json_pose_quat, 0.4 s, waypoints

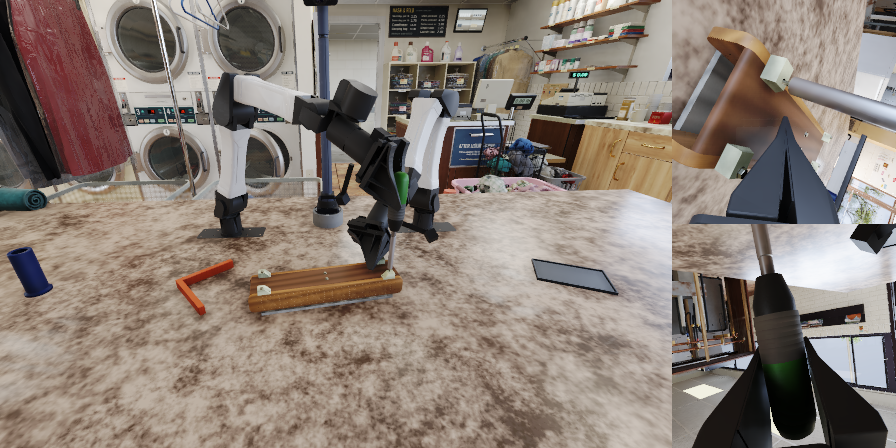R 389 131 968, 56 69 -46, -79 61 -6, 33. L 371 88 821, 66 -53 -53, 34 -42 84, 0. Camera 922 -11 1167, -91 4 -41, 5 100 -1
{"right": {"position": [0.389, 0.131, 0.968], "rotation": [0.474, -0.391, 0.761, 0.207], "gripper": 0.033}, "left": {"position": [0.371, 0.088, 0.821], "rotation": [0.423, 0.810, 0.330, 0.235], "gripper": 0.000}}

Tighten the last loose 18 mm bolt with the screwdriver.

{"right": {"position": [0.392, 0.128, 0.968], "rotation": [0.473, -0.385, 0.762, 0.217], "gripper": 0.023}, "left": {"position": [0.371, 0.089, 0.821], "rotation": [0.422, 0.811, 0.330, 0.235]}}
